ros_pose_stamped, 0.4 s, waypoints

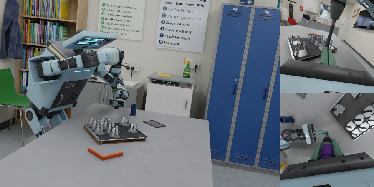R 383 96 272, 1 0 -100, 39 -92 0, 33. L 377 103 123, 24 -97 0, -97 -24 0, 2. Base. Camera 1483 -1687 649, -44 88 -20, 88 47 11
right_pose: {position: {x: 0.3832, y: 0.0960, z: 0.2717}, orientation: {x: -0.980, y: -0.199, z: -0.004, w: 0.002}}
right_gripper: {position: 0.0330}
left_pose: {position: {x: 0.3767, y: 0.1027, z: 0.1232}, orientation: {x: 0.558, y: -0.436, z: 0.557, w: 0.433}}
left_gripper: {position: 0.0016}
base: {forward: 0.0000, left: 0.0000, turn_left: 0.000}

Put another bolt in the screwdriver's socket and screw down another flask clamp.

right_pose: {position: {x: 0.3839, y: 0.0947, z: 0.2706}, orientation: {x: -0.972, y: -0.235, z: -0.003, w: 0.001}}
right_gripper: {position: 0.0000}
left_pose: {position: {x: 0.3767, y: 0.1023, z: 0.1243}, orientation: {x: 0.556, y: -0.435, z: 0.559, w: 0.435}}
left_gripper: {position: 0.0000}
